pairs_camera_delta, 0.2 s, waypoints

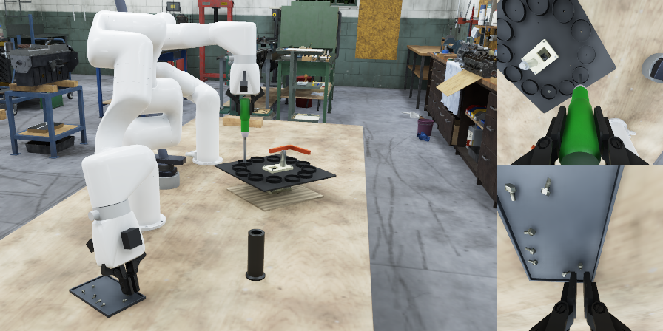R -258 251 1058, 19 97 14, 59 -23 77, 8. L -12 -202 1695, 0 96 28, -100 -1 3, 34. Camera 596, 2 -96 -29

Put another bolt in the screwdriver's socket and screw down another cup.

R: position x=+0 y=+0 z=+0 grip=+1 | L: position x=-1 y=+3 z=+2 rotation rx=+0.1 ry=-0.2 rz=+0.5 grip=-34
